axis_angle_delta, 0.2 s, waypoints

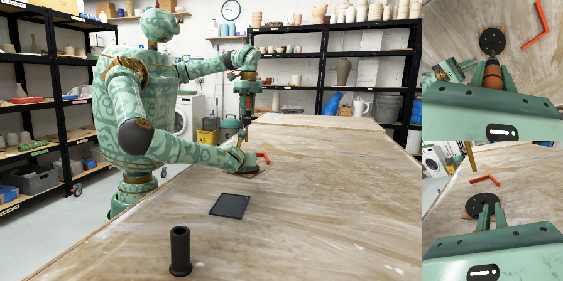R 491 -103 84, 23 93 -28, 97 -21 10, 12. L 479 2 251, 0 0 -100, 71 71 0, 32. Base. Camera 535 -1092 385, -18 96 -23, 98 18 0

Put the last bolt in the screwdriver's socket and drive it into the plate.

right position: 0.8 -5.2 -0.1; rotation: -0.97 -0.24 0.07 7.1
left position: -0.1 0.0 0.0; rotation: 0.50 -0.82 0.30 0.1; gripper: 2.2
